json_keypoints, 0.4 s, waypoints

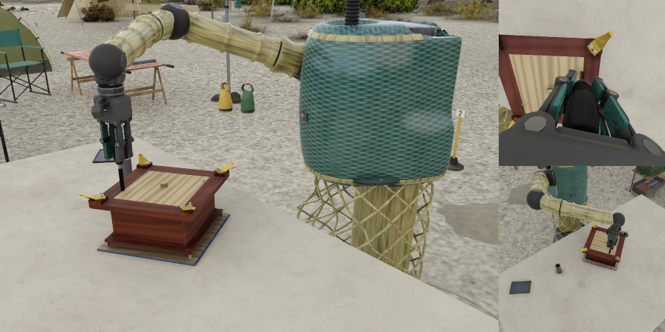R 786 147 255, 1 1 -100, 67 -74 0, 29. Base. Camera 788 1321 661, -27 -89 -37, -96 30 -1
{"arm": {"points": [784.9, 145.8, 375.2, 769.2, 164.8, 255.1, 802.6, 128.3, 255.2]}, "base": [0.0, 0.0, 0.000]}

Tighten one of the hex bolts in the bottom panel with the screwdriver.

{"arm": {"points": [786.7, 145.8, 369.9, 779.5, 153.7, 250.0, 793.0, 139.0, 249.9]}}
